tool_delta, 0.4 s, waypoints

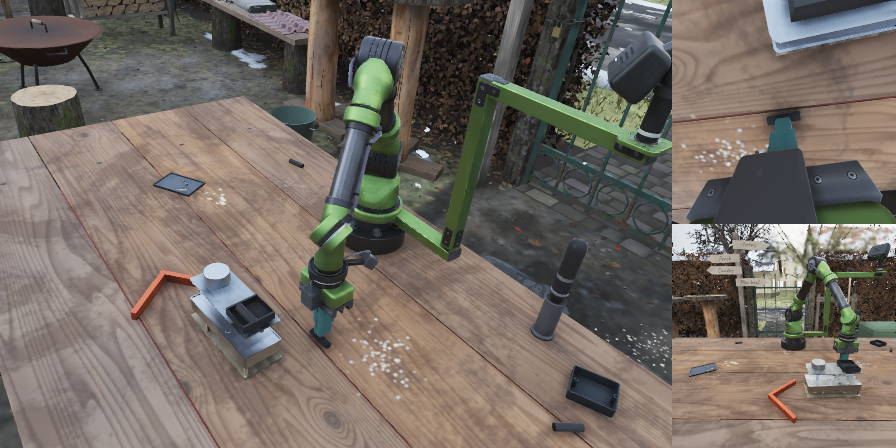R 29 722 708, 0 100 1, -66 0 75, 0. Camera 756, 4 56 82, 100 -7 0

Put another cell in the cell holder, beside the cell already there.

R495500509500500500501
